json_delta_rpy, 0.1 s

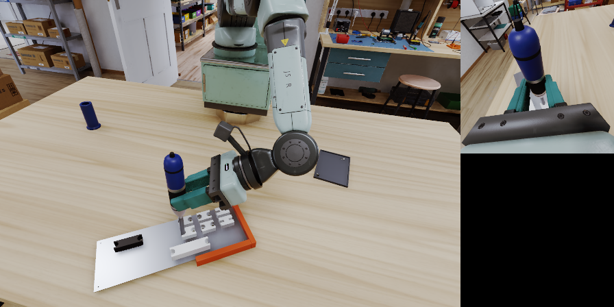R 609 8 900, 23 -86 -45, -97 -25 -1, 32. Camera 897 161 1247, -77 -16 -61, -23 97 3

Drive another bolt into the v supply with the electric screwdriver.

{"arm": {"grip": 0.00}}
